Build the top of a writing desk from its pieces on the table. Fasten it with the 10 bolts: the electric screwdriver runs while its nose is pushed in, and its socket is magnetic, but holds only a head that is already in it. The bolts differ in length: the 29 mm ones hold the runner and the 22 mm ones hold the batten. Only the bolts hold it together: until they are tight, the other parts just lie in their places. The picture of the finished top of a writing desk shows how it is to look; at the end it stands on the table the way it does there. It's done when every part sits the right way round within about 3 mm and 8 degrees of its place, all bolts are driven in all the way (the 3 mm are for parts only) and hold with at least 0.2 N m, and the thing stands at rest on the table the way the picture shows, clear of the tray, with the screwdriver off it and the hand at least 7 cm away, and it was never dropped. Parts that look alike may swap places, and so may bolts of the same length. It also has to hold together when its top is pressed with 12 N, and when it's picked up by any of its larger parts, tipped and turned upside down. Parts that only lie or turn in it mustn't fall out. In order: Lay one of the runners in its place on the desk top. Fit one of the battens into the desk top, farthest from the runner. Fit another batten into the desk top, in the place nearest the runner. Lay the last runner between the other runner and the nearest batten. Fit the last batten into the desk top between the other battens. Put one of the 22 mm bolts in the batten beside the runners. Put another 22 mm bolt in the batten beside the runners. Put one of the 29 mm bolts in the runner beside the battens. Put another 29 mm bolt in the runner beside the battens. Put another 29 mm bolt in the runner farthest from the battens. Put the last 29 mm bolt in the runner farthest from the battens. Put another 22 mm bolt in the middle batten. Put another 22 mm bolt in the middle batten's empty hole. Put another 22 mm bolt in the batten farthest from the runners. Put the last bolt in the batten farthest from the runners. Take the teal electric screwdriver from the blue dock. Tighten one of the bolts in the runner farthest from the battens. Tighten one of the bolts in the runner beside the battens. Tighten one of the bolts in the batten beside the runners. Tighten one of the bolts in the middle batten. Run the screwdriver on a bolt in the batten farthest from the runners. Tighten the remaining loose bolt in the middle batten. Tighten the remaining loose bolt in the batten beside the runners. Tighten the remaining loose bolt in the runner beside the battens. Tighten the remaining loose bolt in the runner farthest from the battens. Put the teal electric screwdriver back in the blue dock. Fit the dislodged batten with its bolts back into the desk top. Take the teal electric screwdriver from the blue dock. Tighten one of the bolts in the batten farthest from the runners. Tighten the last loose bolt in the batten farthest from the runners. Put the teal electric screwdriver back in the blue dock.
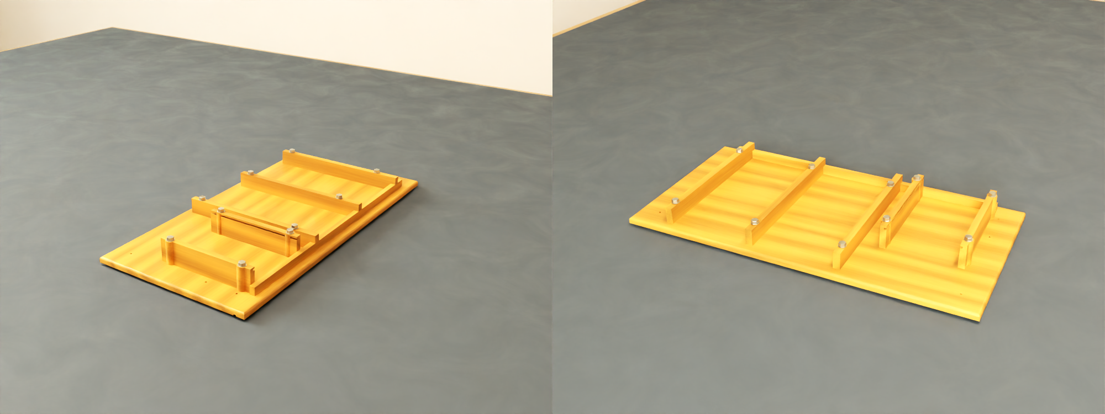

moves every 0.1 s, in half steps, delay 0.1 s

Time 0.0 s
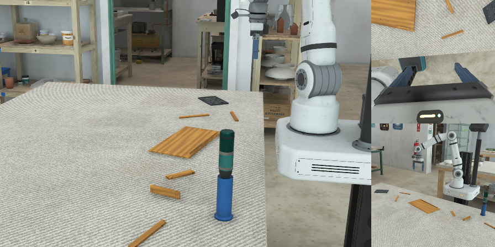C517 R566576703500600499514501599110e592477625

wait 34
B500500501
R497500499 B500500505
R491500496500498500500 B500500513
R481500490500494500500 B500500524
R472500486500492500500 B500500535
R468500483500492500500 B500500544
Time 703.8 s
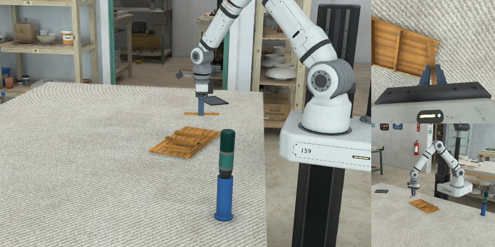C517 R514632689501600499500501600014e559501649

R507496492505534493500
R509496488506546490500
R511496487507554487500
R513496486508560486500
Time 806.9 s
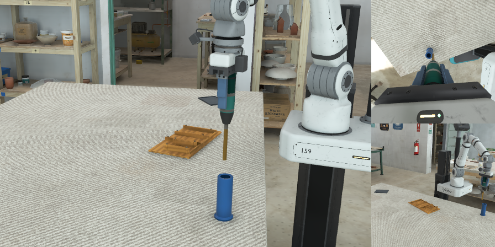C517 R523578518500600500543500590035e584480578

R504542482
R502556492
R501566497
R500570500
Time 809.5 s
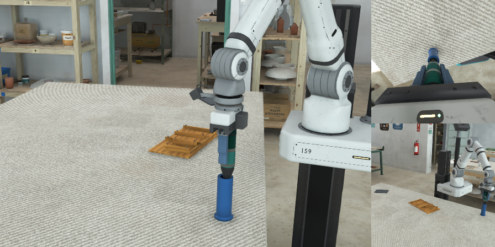C517 R523610512501600499543501590035e573488564

R500490500
hold
R500494500
hold
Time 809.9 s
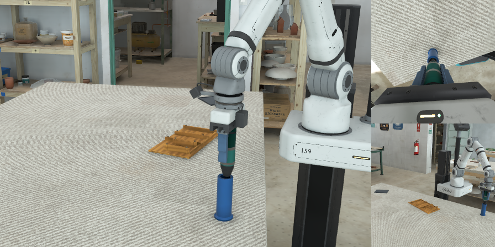C517 R523609513500600500543500590035e573488565

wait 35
R500498500
R501502502
R501506502
R501508502
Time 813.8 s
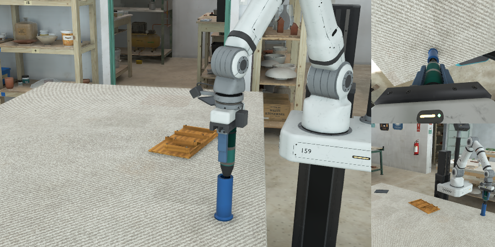C517 R523609513500600500543500590035e573488565

R500506500
R500498500
hold
hold
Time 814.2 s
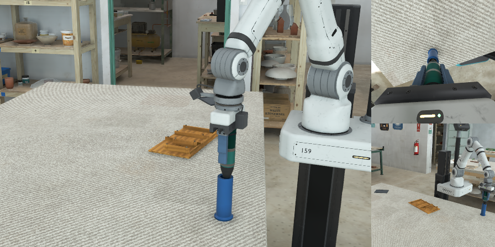C517 R523610513500600500543500590035e573488564

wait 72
R501498502
hold
R500500500
hold
hold
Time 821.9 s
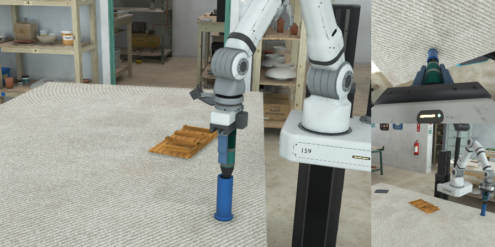C517 R523610513500600500543500590035e573488564

R500502500
hold
R500498500
hold
hold
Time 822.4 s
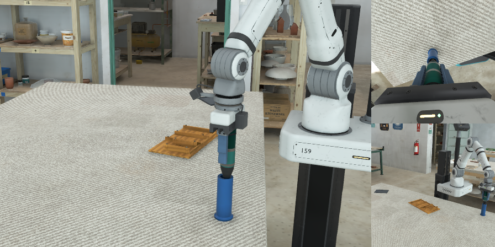C517 R523610513500600500543500590035e573488564

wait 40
R500500500500500500514
R500500500500500500505
hold
hold
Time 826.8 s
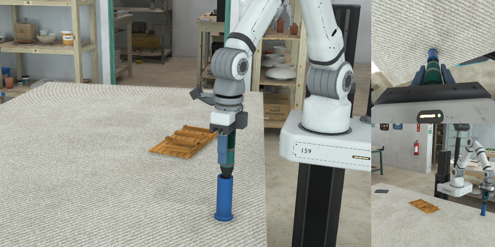C517 R523610513500600500543500590048e573488564

hold
hold
R500500500500500500520
hold
hold
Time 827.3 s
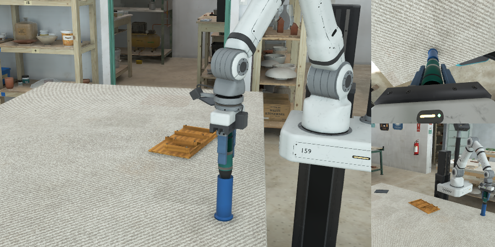C517 R523610513500600500543500590040e573488564

hold
hold
hold
R500488500
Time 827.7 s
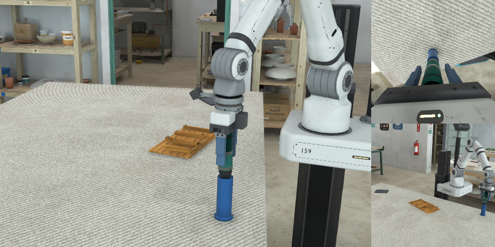C517 R523610513500600500543500590060e573488564

R501468502
R501444502
R497422499
R496410497
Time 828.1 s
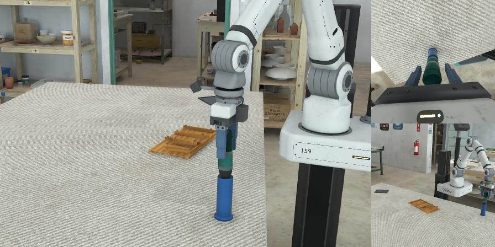C517 R523604513500600500543500590060e575486567

R500406500
R505416502
R507434501
R504458500
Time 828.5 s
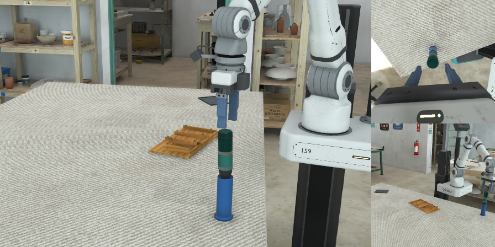C517 R524583513500600500543500590060e583481575

hold
hold
R499500498
hold
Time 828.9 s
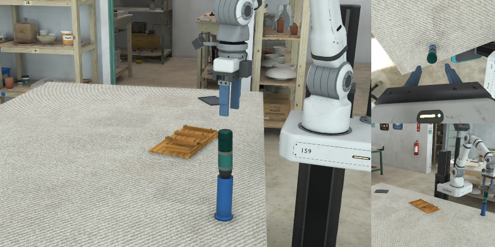C517 R524579513500600500543500590060e584481575

hold
hold
hold
hold
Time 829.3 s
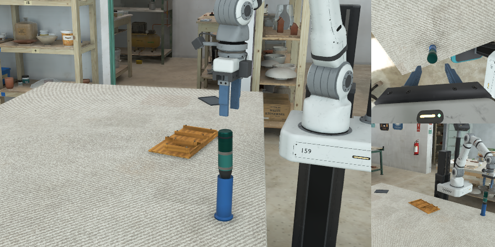C517 R524579513500600500543500590060e583481575

hold
hold
hold
hold
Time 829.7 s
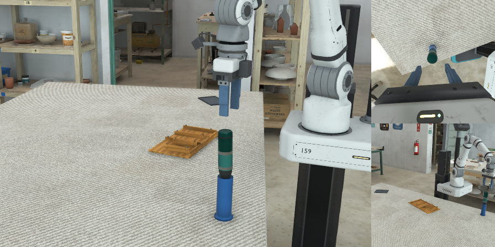C517 R524579513500600500543500590060e583481575

done
